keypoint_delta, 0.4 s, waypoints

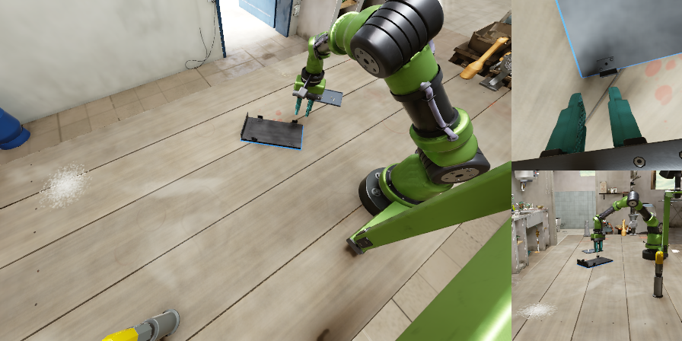R 175 472 548, 0 100 -1, -96 0 27, 28. Camera 531, 0 85 52, 100 0 0

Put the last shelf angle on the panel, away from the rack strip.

R649476543493499477507499524
